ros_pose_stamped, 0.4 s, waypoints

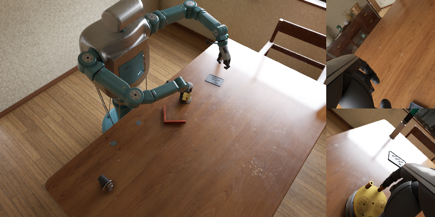R 436 179 813, -6 0 -100, 3 100 0, 50, tips 16 3 125, 15 90 125, 6 45 63. L 518 440 932, 0 0 -100, -94 33 0, 22, tips 17 -21 106, 17 -73 108, 6 -43 74. Base. Camera 1024 -719 2031, -40 46 -79, 75 66 1
right_pose: {position: {x: 0.4359, y: 0.1794, z: 0.8126}, orientation: {x: -0.017, y: -0.999, z: 0.000, w: 0.028}}
right_gripper: {position: 0.0498}
right_thumb: {thumb_x: 0.0156, thumb_y: 0.0027, thumb_z: 0.1246}
right_index: {index_x: 0.0150, index_y: 0.0902, index_z: 0.1253}
right_middle: {middle_x: 0.0064, middle_y: 0.0449, middle_z: 0.0628}
left_pose: {position: {x: 0.5178, y: 0.4397, z: 0.9321}, orientation: {x: 0.578, y: -0.816, z: 0.000, w: 0.001}}
left_gripper: {position: 0.0217}
left_thumb: {thumb_x: 0.0167, thumb_y: -0.0213, thumb_z: 0.1064}
left_index: {index_x: 0.0166, index_y: -0.0726, index_z: 0.1076}
left_middle: {middle_x: 0.0062, middle_y: -0.0434, middle_z: 0.0740}
base: {forward: 0.0000, left: 0.0000, turn_left: 0.000}

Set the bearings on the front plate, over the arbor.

right_pose: {position: {x: 0.4355, y: 0.1787, z: 0.8110}, orientation: {x: -0.017, y: -1.000, z: -0.003, w: 0.022}}
right_gripper: {position: 0.0350}
right_thumb: {thumb_x: 0.0162, thumb_y: 0.0101, thumb_z: 0.1255}
right_index: {index_x: 0.0160, index_y: 0.0822, index_z: 0.1255}
left_pose: {position: {x: 0.5180, y: 0.4398, z: 0.9319}, orientation: {x: 0.578, y: -0.816, z: 0.000, w: 0.001}}
left_gripper: {position: 0.0220}
left_thumb: {thumb_x: 0.0171, thumb_y: -0.0206, thumb_z: 0.1065}
left_index: {index_x: 0.0167, index_y: -0.0723, index_z: 0.1075}
left_middle: {middle_x: 0.0062, middle_y: -0.0434, middle_z: 0.0741}
